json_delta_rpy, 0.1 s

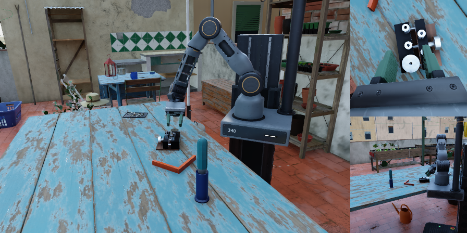R 257 -310 860, 68 22 -70, 34 -94 3, 48. Base. Camera 1260 194 1277, -85 -42 -32, -44 90 -3

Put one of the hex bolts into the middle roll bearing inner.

{"arm": {"position": {"x": 0.0, "y": 0.0, "z": 8.0}, "rotation": {"roll": -1.3, "pitch": 0.4, "yaw": 3.8}, "grip": 0.45}}
